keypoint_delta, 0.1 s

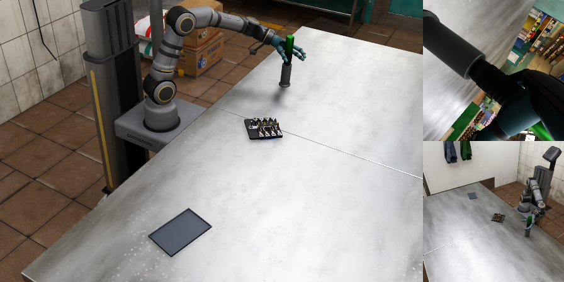R 332 811 1585, 48 34 -81, 82 15 55, 80, tips 13 -7 104, 20 86 105, 5 85 105. Base. Camera 949, 1 61 79, 100 -1 0

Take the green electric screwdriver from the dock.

R496499507504502503496500498t500500499i500501500m500500500 B500500500
